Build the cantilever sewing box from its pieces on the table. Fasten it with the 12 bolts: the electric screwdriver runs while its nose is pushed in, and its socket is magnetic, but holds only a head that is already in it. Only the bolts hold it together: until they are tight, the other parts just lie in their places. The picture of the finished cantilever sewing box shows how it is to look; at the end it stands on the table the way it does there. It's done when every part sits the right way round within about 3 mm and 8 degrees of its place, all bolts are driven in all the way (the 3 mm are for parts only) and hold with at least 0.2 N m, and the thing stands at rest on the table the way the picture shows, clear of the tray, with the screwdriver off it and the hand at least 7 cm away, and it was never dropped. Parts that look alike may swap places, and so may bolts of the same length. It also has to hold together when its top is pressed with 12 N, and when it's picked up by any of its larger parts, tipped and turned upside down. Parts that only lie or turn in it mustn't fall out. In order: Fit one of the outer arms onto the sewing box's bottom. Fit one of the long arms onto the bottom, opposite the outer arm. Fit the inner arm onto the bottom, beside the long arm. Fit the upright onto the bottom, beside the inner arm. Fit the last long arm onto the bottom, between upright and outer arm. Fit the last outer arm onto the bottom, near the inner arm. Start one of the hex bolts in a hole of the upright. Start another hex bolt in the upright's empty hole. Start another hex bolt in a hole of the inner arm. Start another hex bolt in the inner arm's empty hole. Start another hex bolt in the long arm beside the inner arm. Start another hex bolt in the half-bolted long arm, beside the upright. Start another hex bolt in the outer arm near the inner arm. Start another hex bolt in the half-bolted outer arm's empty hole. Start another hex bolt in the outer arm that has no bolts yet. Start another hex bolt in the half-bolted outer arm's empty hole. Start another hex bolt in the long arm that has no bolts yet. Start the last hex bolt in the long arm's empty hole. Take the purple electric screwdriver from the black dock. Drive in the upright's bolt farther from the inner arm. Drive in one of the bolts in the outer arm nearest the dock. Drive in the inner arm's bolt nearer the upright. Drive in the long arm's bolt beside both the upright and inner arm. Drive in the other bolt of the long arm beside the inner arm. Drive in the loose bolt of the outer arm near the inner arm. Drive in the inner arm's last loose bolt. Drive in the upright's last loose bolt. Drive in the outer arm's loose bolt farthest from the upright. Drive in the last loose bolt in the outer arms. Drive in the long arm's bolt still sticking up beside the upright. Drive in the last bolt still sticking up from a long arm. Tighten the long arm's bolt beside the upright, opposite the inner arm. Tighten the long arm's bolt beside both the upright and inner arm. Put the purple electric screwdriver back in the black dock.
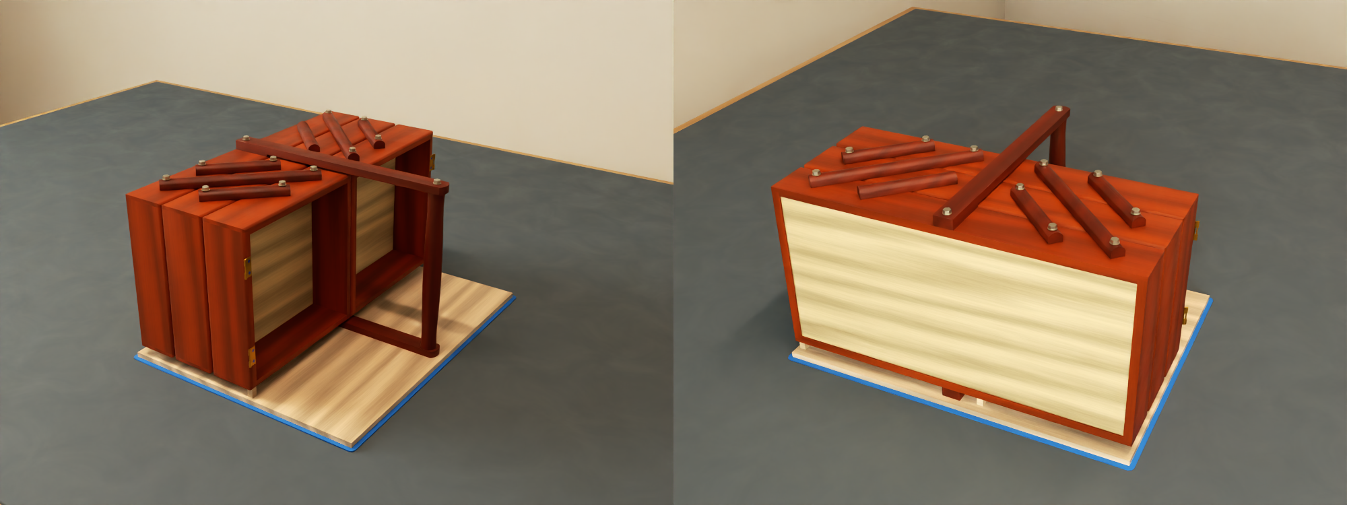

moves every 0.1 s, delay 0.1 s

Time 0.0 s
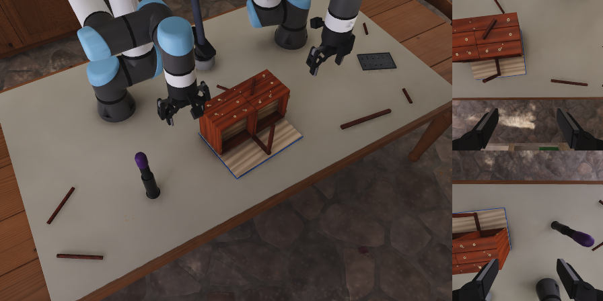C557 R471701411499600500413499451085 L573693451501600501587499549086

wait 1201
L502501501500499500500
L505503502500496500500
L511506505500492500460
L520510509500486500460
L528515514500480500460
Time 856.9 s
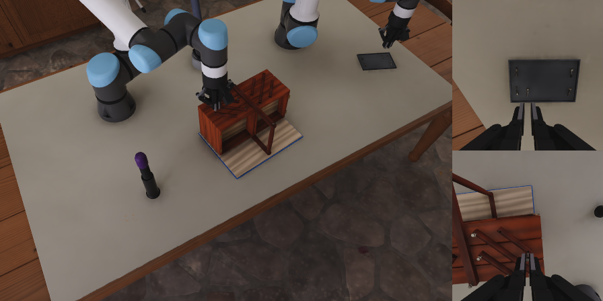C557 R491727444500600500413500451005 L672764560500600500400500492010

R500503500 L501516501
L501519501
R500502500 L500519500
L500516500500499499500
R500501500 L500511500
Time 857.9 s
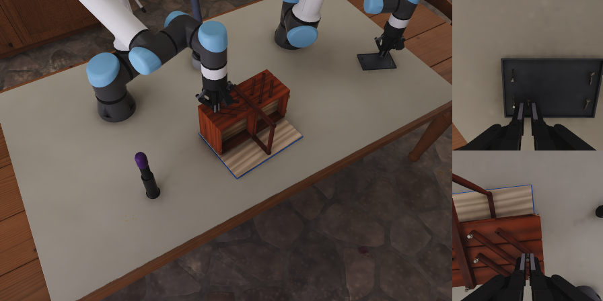C557 R491729444500600500413500451005 L672775560500600501400500491010

hold
L500500500500500500497
hold
hold
hold
hold
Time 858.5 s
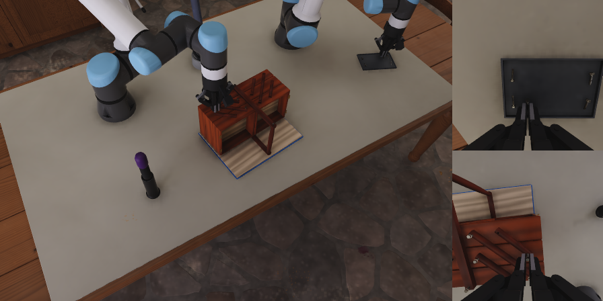C557 R491729444500600500413500451005 L672775560500600501400500491003

hold
hold
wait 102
R500500500500499500500
R500501500500492500500
R500502500500482500500
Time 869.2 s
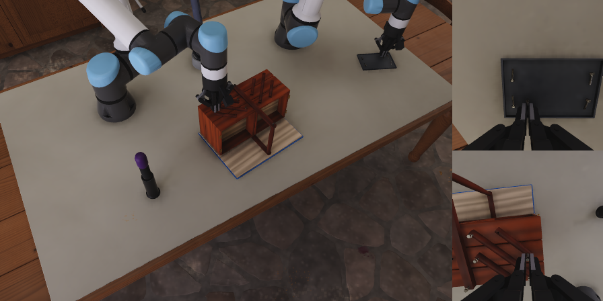C557 R491729444500600500416500446005 L672775560500600501400500491003

R500502500500470500500
R500502501500461500500
R500503500499458500500
R500503500499456500500
R500503500500456500500
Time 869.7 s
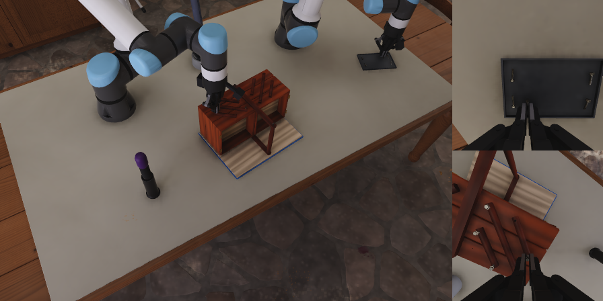C557 R491731444500600500470500404005 L672775560500600501400500491003

R500503500500456500500
R499502500499456500500
R499501500499456500500
R499502500499456501500
R499502500499456501500
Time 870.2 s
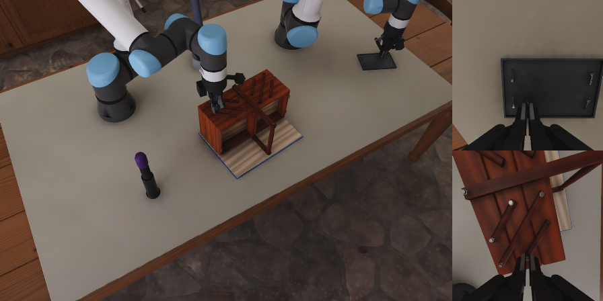C557 R491731444500600500550500414005 L672775560500600501400500491003

R499501500500456501500
R499501499500456500500
R499501499499456500500
R499501500499456500500
R499502500499456501500
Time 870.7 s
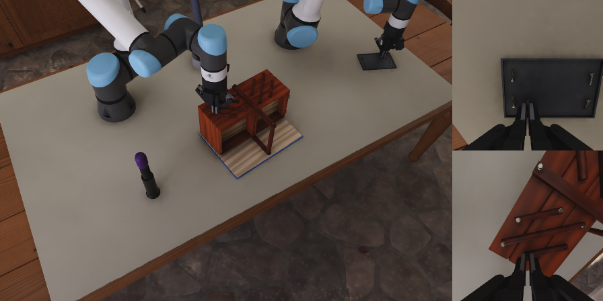C557 R491731444500600500599500487005 L672775560500600501400500491003

R499502499499456501500
R499501499499456500500
R499501499499458500500
R499501499499473500500
R500502500500493501500
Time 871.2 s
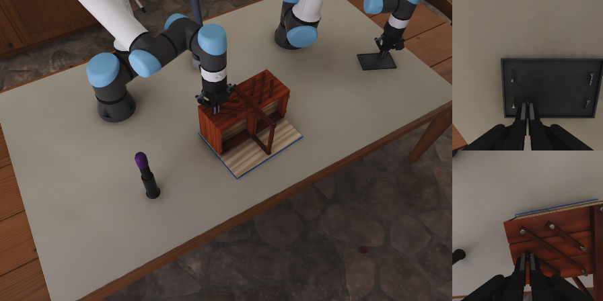C557 R491731444500600500587500549005 L672775560500600501400500491003

R500502500500517501500
R500502500500536500500
R499502500500545500500
R499502500500547500500
R500502500500548500500
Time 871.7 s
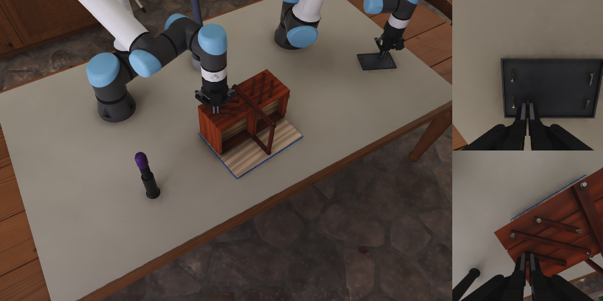C557 R491731444500600500600500492005 L672775560500600500400500491003

R500502499501548501500
R500502499501548501500
R500502499500548500500
R499502500500548500500
R499502500500547500500
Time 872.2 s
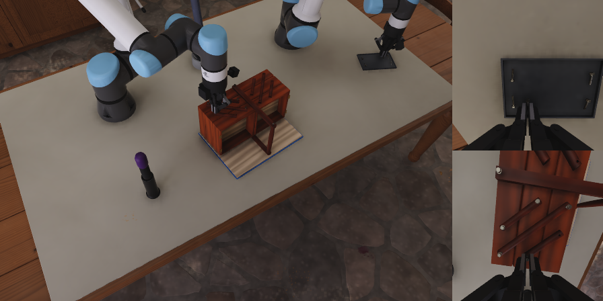C557 R491731444500600500557500418005 L672775560500600501400500491003

R499502500500548501500
R499502500500548501500
R499502500501548501500
R499502500501548500500
R499502500501548500500
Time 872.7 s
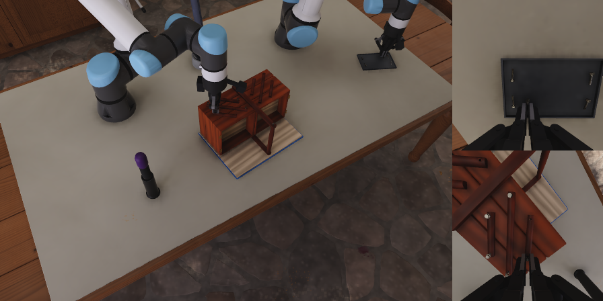C557 R491731444500600500474500403005 L672775560500600501400500491003

R499502500500548501500
R499502500501547501500
R499502500501549500500
R499502500501548500500
R500502500500547501500
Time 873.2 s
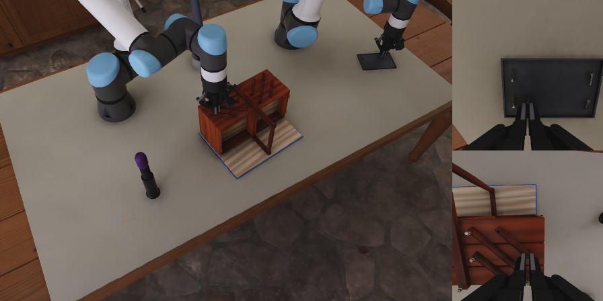C557 R491731444501600500409501459005 L672775560500600501400500491003

R500502500501548501500
R499502500501548500500
R499502500500548500500
R499502500500548500500
R500502500500547500500
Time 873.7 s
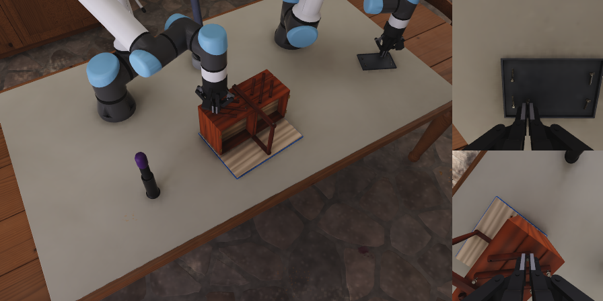C557 R491731444500600500414500551005 L672775560500600500400500491003

R500502500501548500500
R500502500501548500500
R500502500500548500500
R500502500500548500500
R500502500501548500500
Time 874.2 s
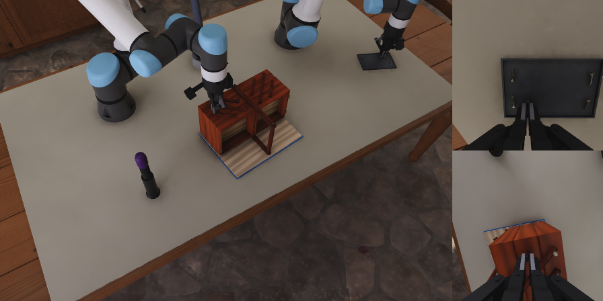C557 R491731444500600500476500597005 L672775560500600500400500491003

R499502500501548500500
R499502500500547500500
R499502500500539500500
R499502500500529501500
R499501500500517501500
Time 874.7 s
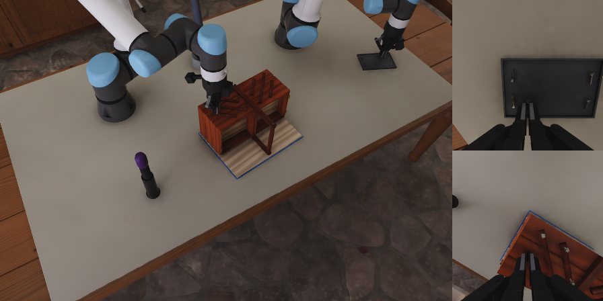C557 R491731444500600500548500588005 L672775560500600500400500491003

R499500500
R499499500
hold
R500498500
hold
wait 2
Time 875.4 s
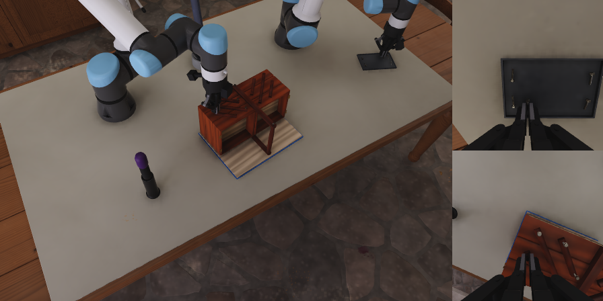C557 R491731444500600500553500585005 L672775560500600501400500491003

hold
hold
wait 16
R499500500
hold
hold
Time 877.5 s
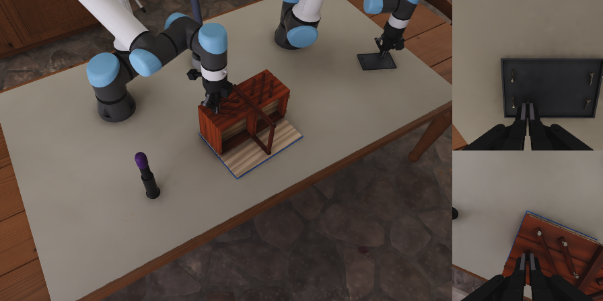C557 R490731444500600500553500585005 L672775560500600501400500491003

hold
hold
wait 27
R500500500500500500514
R500500500500500500507
hold
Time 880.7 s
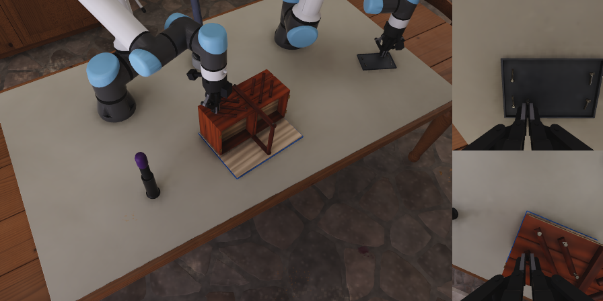C557 R490731444500600500553500585019 L672775560500600501400500491003

R500499500 L500498500
R500497500 L500496500
R501493500500499500500 L499490499
R502489501500498500500 L497484498499501501500
R507486503500494500500 L493479494497502502500
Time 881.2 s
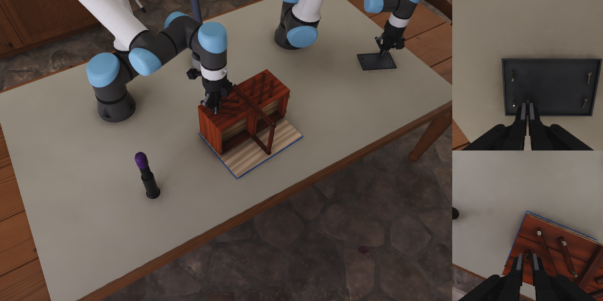C557 R491729444500600500552500585013 L672772560500600500400500491003

R513485506500488500500 L487477489494504503500
R522486510500479500500 L479477481491506505500
R531488513500471500500 L470479475488508507500
R538491516500465500500 L464481470486510508500
R543492519500460500500 L461482467484511508500
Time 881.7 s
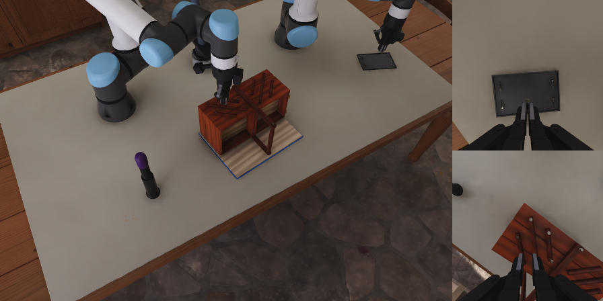C557 R502721449500600500518501598013 L661761551491599486400492503003

R545492521500458500500 L460483467484511509500
R546492521500456500500 L458482467483511510500
R546492520501457499500 L459482467483511510500
R546492520501457499500 L459482467483511510500
R546493521500457499500 L459482467483512510500
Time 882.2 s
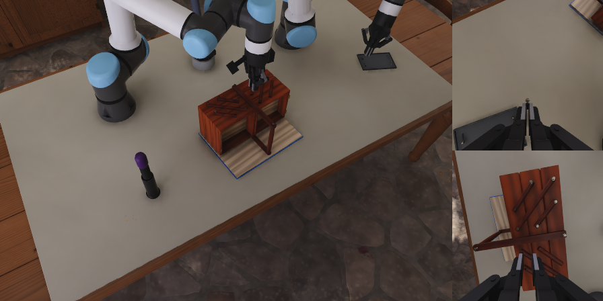C557 R527717460499600500442500581013 L639751533472588462405481527003

R546493521500457499500 L459482467483512509500
R547492521500457499500 L459483466483511510500
R546491520500458499500 L460483467483511510500
R544492520500458500500 L460482468483511510500
R544493520501458500500 L459481467483511510500
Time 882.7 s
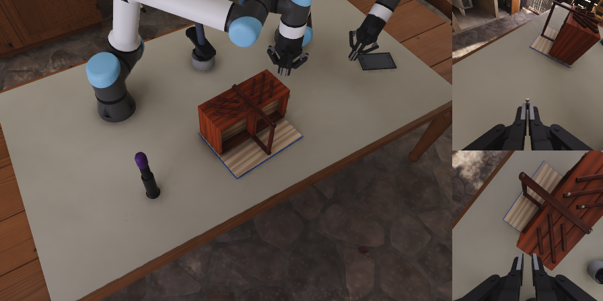C557 R552712471499600499401500514013 L617742515450568447417479551003

R540496518501462499500 L459482467483511510500
R534499515500468499500 L460482467483511509500
R525501511500476499500 L460483468483511509500
R517504507500483500500 L459483468483511510500
R510505503500491500500 L460483469483511510500
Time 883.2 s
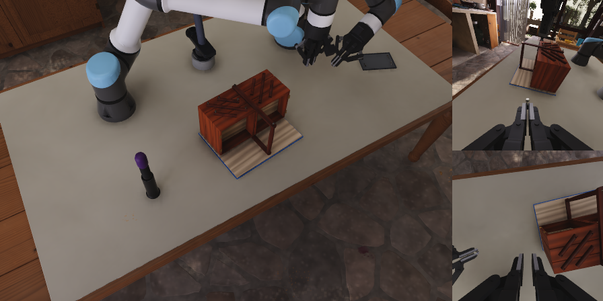C557 R570712479499600499412499453013 L592731496427540444435486575003

R504505502 L462483469483511509500
R500502500 L466485472485510508500
R499501500501500499500 L471487477487508508500
L479490484491505506500
L487494490494503504500
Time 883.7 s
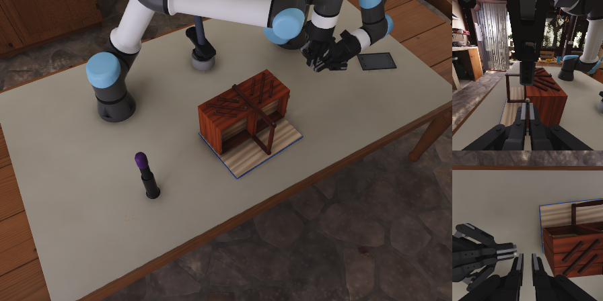C557 R571713480500600500413500451013 L575723483415517450449498586003

L493498495496502503500
R500500500
L500500499
hold
hold
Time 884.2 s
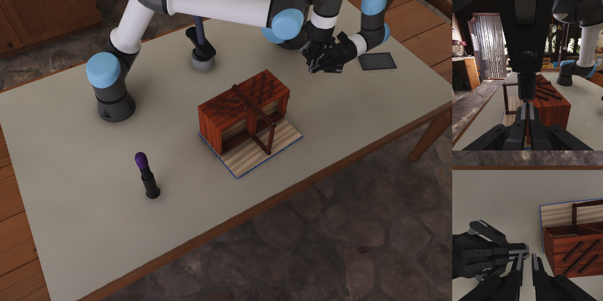C557 R571713480500600500413500451013 L574722481414513451451500587003

hold
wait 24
R500501500
hold
R499503500
R499505500
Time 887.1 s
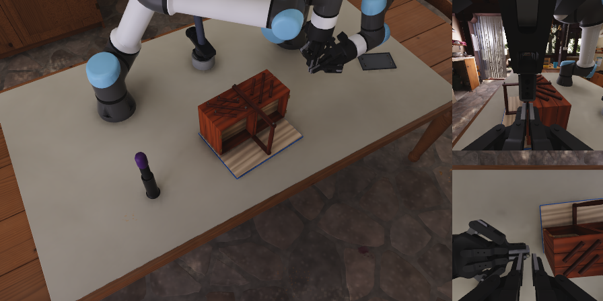C557 R571714480500600500413500451013 L574722481414513451451500587003

R499505500
R499504500
R500503500
hold
R500502500
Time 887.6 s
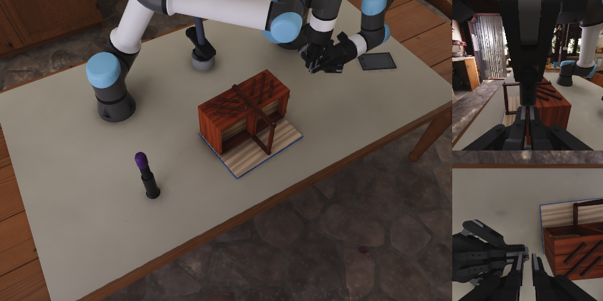C557 R571716480500600500413500451013 L574722481414513451451500587003

hold
hold
R500500500500500500487
hold
hold
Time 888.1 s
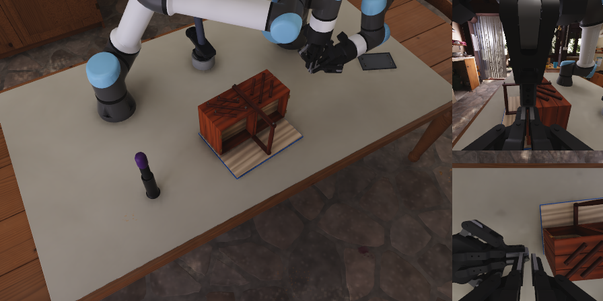C557 R571716480500600500413500451005 L574722481414513451451500587004

L500500500500500500495
hold
hold
hold
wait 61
L500500500500500500514
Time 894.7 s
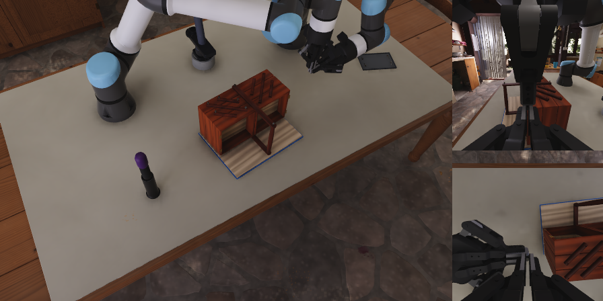C557 R571716480500600500413500451005 L574722481414513451451500587002

L500500500500500500508
hold
hold
hold
R499500499 L503500502
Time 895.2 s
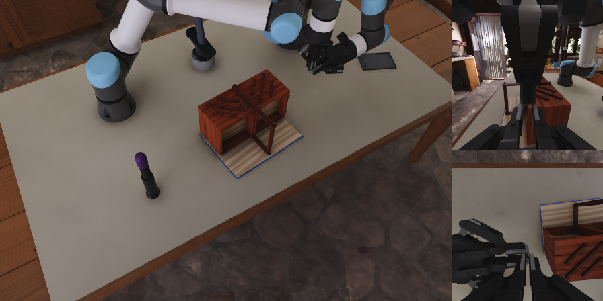C557 R571716480500600500413500451005 L574722481414513451451500587014

R497499498 L506499504
R491499495 L511499507501499500500
R485500491 L517500510502499499496
R476501485 L524503516505497497500
R469501480 L529507521509494495500
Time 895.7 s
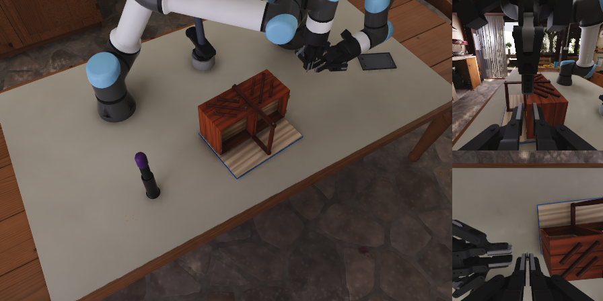C557 R566716477500600500413500451005 L580722485415515450449498586011

R462503477 L532512525513491493500
R458504474 L534516528516489492500
R455504473 L535518531519487490500
R455504473 L536520532522486488500
R456506474 L536521532522486488500
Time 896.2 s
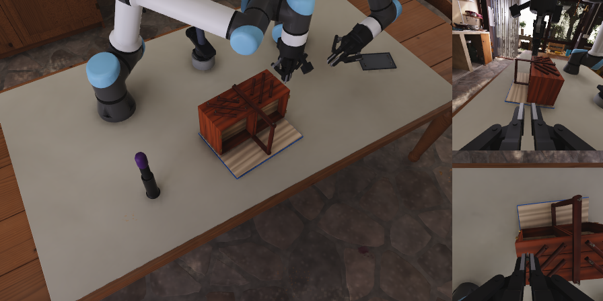C557 R542718462501600501413501451005 L600731502432544442430483569010

R454506473499500501500 L537521533522486488500
R454505473 L537521533523486488500
R456504474 L536521532523486488500
R457505474 L537521533523485487500
R461507477 L537521534523485487500
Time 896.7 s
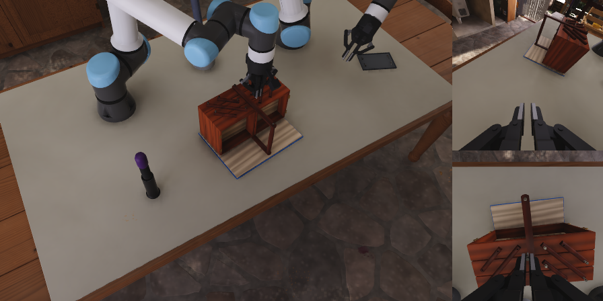C557 R517721448500600501413501451005 L620743520459577452411477540010

R470508482 L537520534523485487500
R478509486 L537520534523485488500
R487510492 L536520534522485488500
R494510496 L536521534522486488500
R498506499 L532520531520487488500
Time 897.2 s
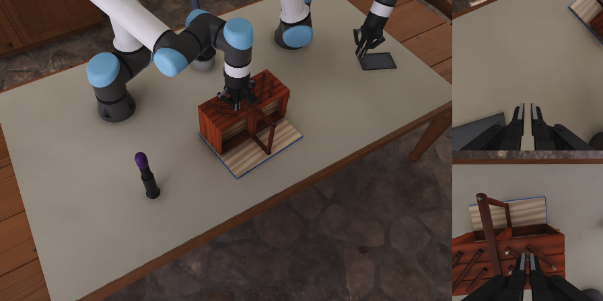C557 R507726442500600501413500451005 L637753536483596476402485510010

R500504500 L527519527518489490500
R500502500 L520516519513492492500
L514514513509494494500
L508510507506497496500
L503507503
